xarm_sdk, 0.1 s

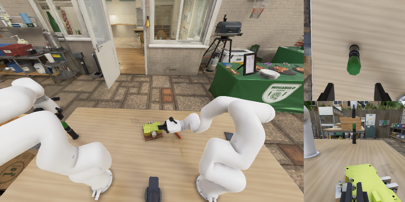R 404 -49 112, -8 99 -13, 100 8 0, 6. L 339 683 281, 0 1 -100, 12 -99 -1, 60. Camera -76 4 816, 75 4 -66, 5 -100 0
right.set_servo_cartesian([404.1, -48.7, 111.8, -179.7, -82.8, 94.3])
right.set_gripper_position(58)
left.set_servo_cartesian([339.0, 682.9, 281.2, -179.6, 0.1, 6.9])
left.set_gripper_position(569)

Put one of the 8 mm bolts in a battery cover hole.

right.set_servo_cartesian([405.8, -49.4, 107.6, -179.8, -82.8, 94.3])
right.set_gripper_position(0)
